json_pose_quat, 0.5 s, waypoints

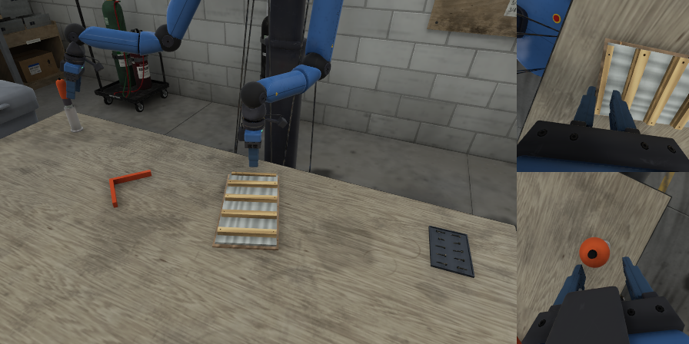R 416 -680 165, 18 -27 -95, -82 -57 1, 64. L 429 112 74, 0 0 -100, 93 37 0, 26. Base. Camera 1240 503 665, -74 -34 -58, -42 91 1
{"right": {"position": [0.416, -0.680, 0.165], "rotation": [0.079, 0.873, -0.459, 0.144], "gripper": 0.064}, "left": {"position": [0.429, 0.112, 0.074], "rotation": [0.001, -0.562, -0.827, -0.001], "gripper": 0.026}, "base": [0.000, 0.000, 0.000]}

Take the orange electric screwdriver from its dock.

{"right": {"position": [0.436, -0.704, 0.153], "rotation": [0.079, 0.873, -0.459, 0.145]}}
